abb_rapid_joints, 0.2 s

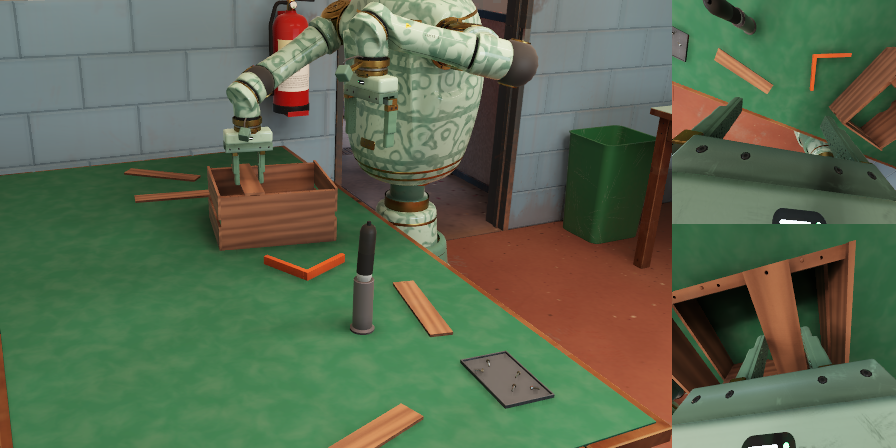R joints 67 5 -65 74 99 -125 -146, 508 -9 146, 0 1 -100, 93 -36 -1, 46. L joints 102 67 -81 103 141 -129 83, 451 373 337, 0 0 -100, 0 -100 0, 110. Torso joints 342. Base. Camera 1393 1532 741, -56 -74 -37, -81 59 2
T_ROB_R: MoveAbsJ [67.3,5.4,-65.2,74.4,99.4,-124.8,-145.8], vmax, fine, tool0;
T_ROB_R: g_MoveTo 46.2;
T_ROB_L: MoveAbsJ [101.9,67.1,-81.2,103.3,141.5,-128.9,83.3], vmax, fine, tool0;
T_ROB_L: g_MoveTo 110.0;
Set_torso [342.1];
Set_base [0.0,0.0,0.0];

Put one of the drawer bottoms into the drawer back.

T_ROB_R: MoveAbsJ [67.0,5.4,-65.2,74.1,99.0,-124.4,-146.3], vmax, fine, tool0;
T_ROB_R: g_MoveTo 40.3;
Set_base [0.0,0.1,0.0];
